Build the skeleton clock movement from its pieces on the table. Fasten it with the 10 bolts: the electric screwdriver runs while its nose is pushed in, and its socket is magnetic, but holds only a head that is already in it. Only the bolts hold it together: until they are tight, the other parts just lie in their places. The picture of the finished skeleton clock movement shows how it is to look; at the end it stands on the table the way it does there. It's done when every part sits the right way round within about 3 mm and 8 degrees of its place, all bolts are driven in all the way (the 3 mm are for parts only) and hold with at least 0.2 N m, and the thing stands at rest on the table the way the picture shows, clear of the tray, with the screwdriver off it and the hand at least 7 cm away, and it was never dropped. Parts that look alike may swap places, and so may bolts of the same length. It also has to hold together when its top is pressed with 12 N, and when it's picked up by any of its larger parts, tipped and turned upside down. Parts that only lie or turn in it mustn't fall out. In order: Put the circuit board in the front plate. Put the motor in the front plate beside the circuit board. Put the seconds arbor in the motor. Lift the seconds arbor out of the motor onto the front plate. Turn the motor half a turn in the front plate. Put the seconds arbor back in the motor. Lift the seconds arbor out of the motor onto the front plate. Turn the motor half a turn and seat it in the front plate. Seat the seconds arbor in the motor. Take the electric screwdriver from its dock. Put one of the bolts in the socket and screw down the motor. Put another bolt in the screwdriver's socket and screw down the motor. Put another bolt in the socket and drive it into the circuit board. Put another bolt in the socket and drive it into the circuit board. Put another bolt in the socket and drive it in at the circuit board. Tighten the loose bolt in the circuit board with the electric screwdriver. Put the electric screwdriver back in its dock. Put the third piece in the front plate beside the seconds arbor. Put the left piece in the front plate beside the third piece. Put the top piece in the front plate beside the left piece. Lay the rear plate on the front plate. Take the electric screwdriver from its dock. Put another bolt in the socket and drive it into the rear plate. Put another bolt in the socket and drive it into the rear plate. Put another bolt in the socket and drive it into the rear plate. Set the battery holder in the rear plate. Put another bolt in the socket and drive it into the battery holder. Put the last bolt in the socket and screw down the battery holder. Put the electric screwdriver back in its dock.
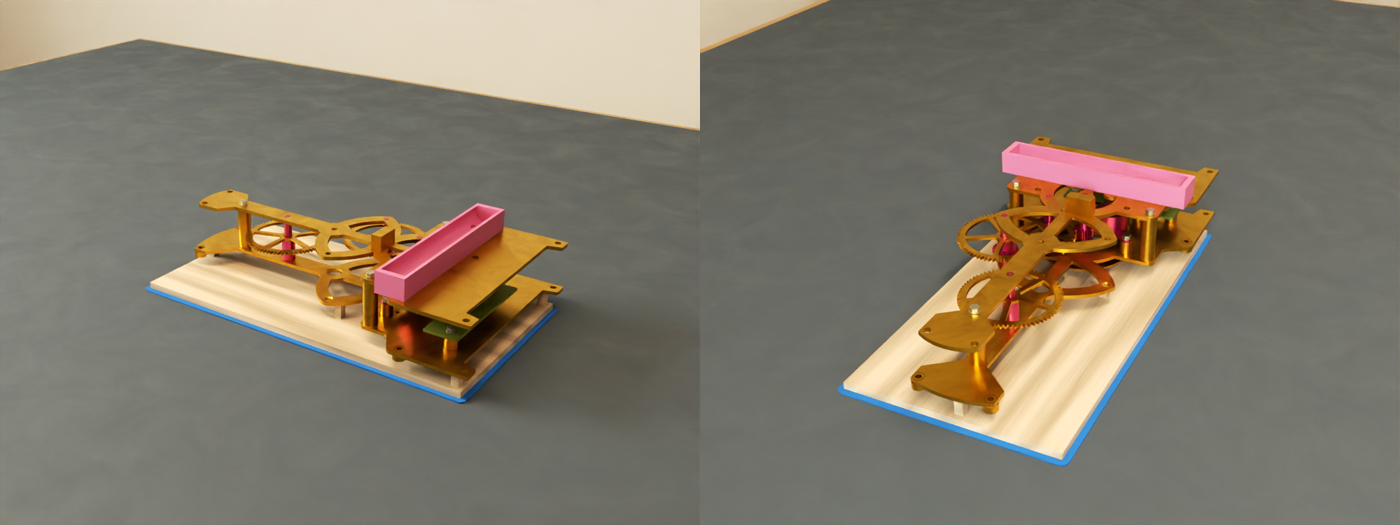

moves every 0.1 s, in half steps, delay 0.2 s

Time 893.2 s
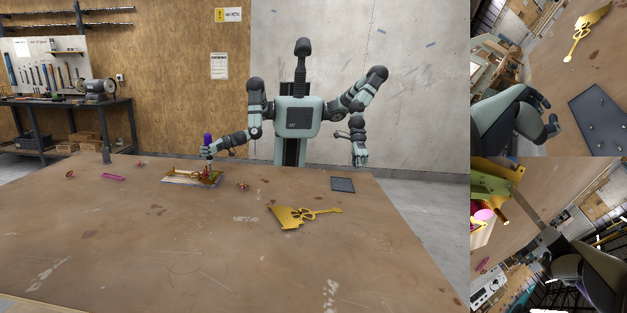C519 R459589519403510523478514403000t529554586i517531557m505530557r492527553e524523562 L632606508500600501506499600005t514474590i515448591m506464562r491466555e670511570

hold
Rm499508493
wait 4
Rm500508493
Rr499510491
hold
Rm501508492
hold
hold
hold
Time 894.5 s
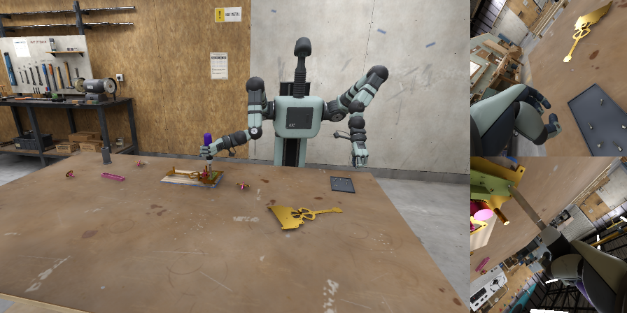C519 R459589519403510523478514403000t529554586i517531557m505530557r492527553e524523562 L632606508500600501506499600005t514474590i515448591m506464562r491466555e670511570

hold
Rr498510490
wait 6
Rr499510490
hold
Rr500510491
hold
Rm499508493
hold
R503498503
R503496503
R503494503m500508493
hold
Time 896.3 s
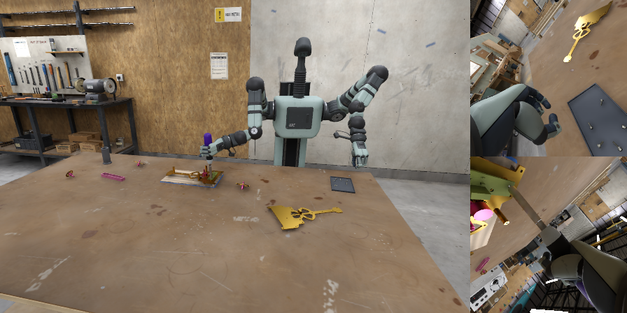C519 R459589519403510523478514403000t529554586i517531557m504530557r493527553e524523562 L632606508500600501506499600005t514474590i515448591m506464562r491466555e670511570

hold
R500496503
R500498503
Rm501508493
Ri502507491r499510490
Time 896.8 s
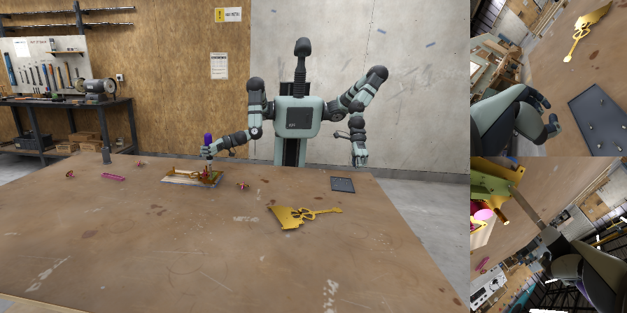C519 R459589519403510523478514403000t529554586i517531557m504530557r493527553e524523561 L632606508500600501506499600005t514474590i515448591m506464562r491466555e670511570

R500500503
hold
Ri501507491
hold
hold
Rr498510491
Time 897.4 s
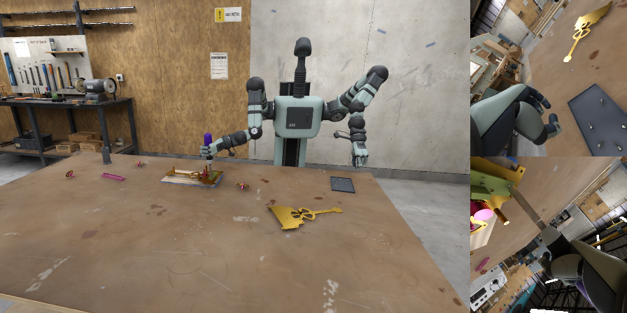C519 R459589519403510523478514403000t529554586i517531557m504530557r492527553e524523562 L632606508500600501506499600005t514474590i515448591m506464562r491466555e670511570

Rm499508492
Ri500507491
hold
hold
hold
hold
hold
Rr500510491
Rm501508493
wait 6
Ri501507490
hold
hold
hold
hold
hold
Rm499508493
hold
hold
hold
Rr499510490
R503496503
R503494503
R500494503m501508492
Ri502507491
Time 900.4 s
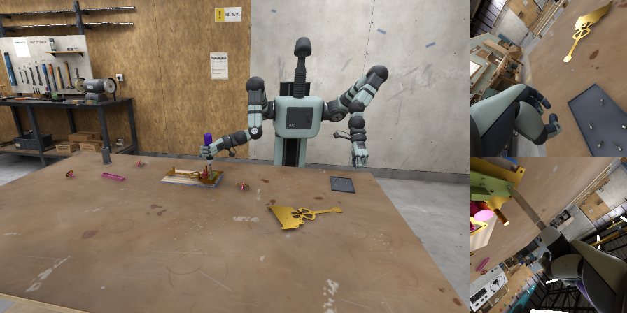C519 R459589519403510523478514403000t529554586i517531557m504530557r492527553e524523562 L632606508500600501506499600005t514474590i515448591m506464562r491466555e670511570

hold
hold
Ri501507491m500508493r498510491
hold
hold
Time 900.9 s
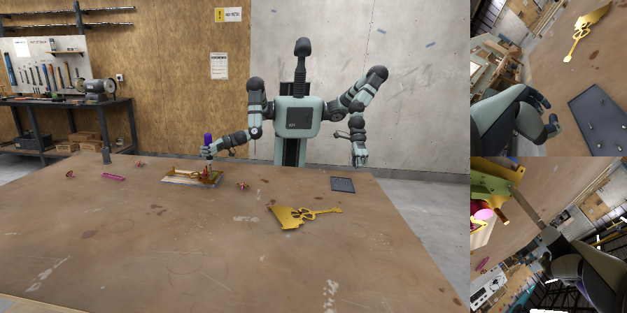C519 R459589519403510523478514403000t529554586i517531557m505530557r492527553e524523562 L632606508500600501506499600005t514474590i515448591m506464562r491466555e670511570

hold
R501496504i500507491
Rr499510491
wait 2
Rm499508493
R500498503
R501498504
hold
R501498504
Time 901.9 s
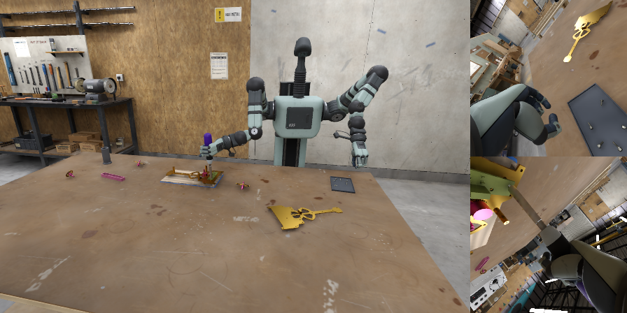C519 R459589519403510523478514403000t529554586i517531557m504530557r492527553e524523561 L632606508500600501506499600005t514474590i515448591m506464562r491466555e670511570

hold
Rr500510490
hold
Rm501508493
hold
R500500503
hold
Ri501507491
R501500501r499510491
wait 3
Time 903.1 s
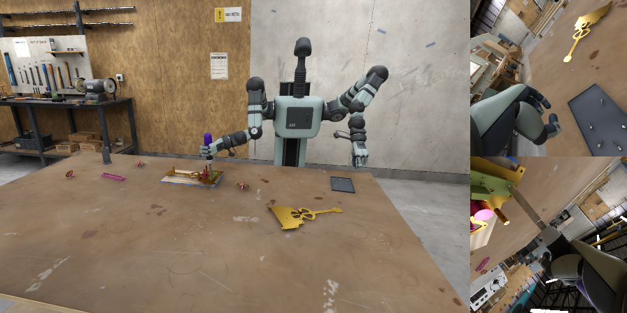C519 R459589519403510523478514403000t529554586i517531557m504530557r492527553e524523562 L632606508500600501506499600005t514474590i515448591m506464562r491466555e670511570

hold
Rr498510491
Rm499508492
hold
hold
R501500504
hold
hold
Rr500510491
Rm501508493
hold
hold
hold
hold
hold
Ri501507490
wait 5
R500498503r498510490
R500496503
Rm499508493
R501498504
hold
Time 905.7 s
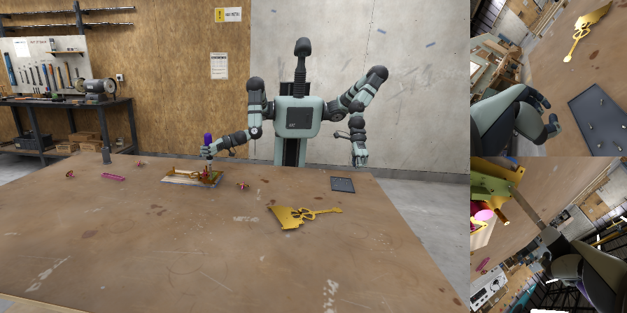C519 R459589519403510523478514403000t529554586i517531557m504530557r492527553e524523562 L632606508500600501506499600005t514474590i515448591m506464562r491466555e670511570

R501500504r499510491
R500500503
hold
hold
Rm501508493r500510491
R501500501
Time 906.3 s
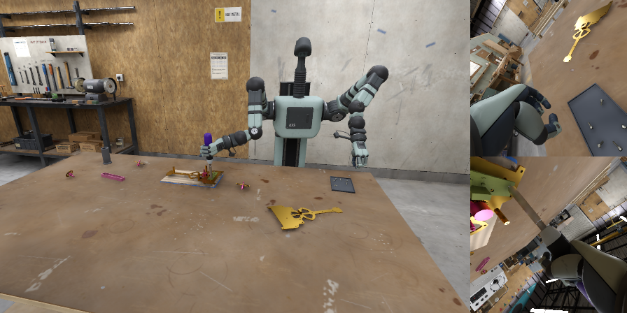C519 R459589519403510524478514403000t529554586i517531557m504530557r492527553e524523561 L632606508500600501506499600005t514474590i515448591m506464562r491466555e670511570

hold
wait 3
R500500503
R500498503r499510491
hold
hold
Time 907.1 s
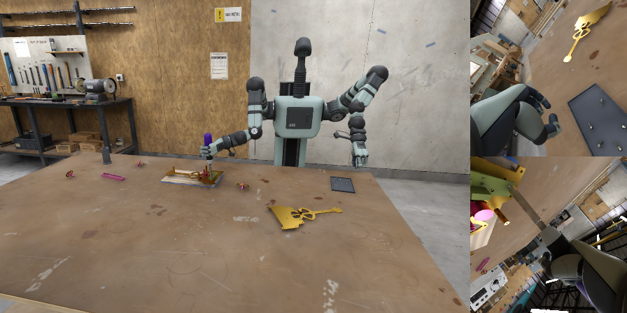C519 R459589519403510523478514403000t529554586i517531557m505530557r493527553e524523562 L632606508500600501506499600005t514474590i515448591m506464562r491466555e670511570

hold
hold
hold
Rm499508492
Rr498510491
hold
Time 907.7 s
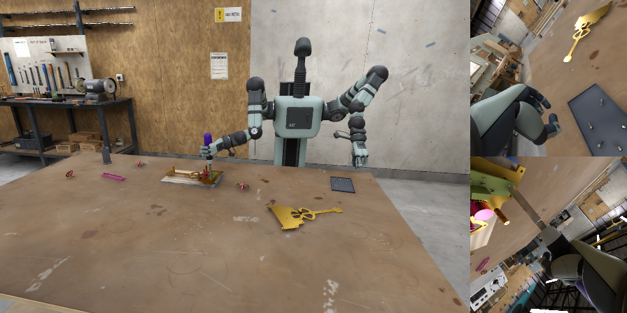C519 R459589519403510523478514403000t529554586i517531557m505530557r493527553e524523562 L632606508500600501506499600005t514474590i515448591m506464562r491466555e670511570

hold
Rm500508493
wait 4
Rr500510491
Rm501508493
hold
hold
